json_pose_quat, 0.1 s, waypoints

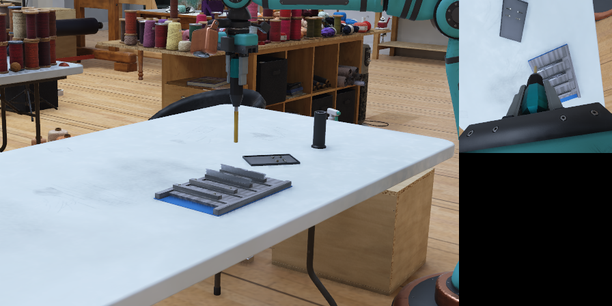R 680 310 265, -2 -1 -100, -98 22 2, 33. Base. Camera -409 1958 572, 54 -80 -25, -83 -56 2
{"arm": {"position": [0.680, 0.310, 0.265], "rotation": [0.008, 0.624, -0.781, -0.003], "gripper": 0.033}, "base": [0.000, 0.000, 0.000]}

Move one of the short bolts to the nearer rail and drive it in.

{"arm": {"position": [0.685, 0.403, 0.256], "rotation": [0.006, 0.660, -0.751, -0.002], "gripper": 0.000}, "base": [0.000, -0.001, 0.000]}
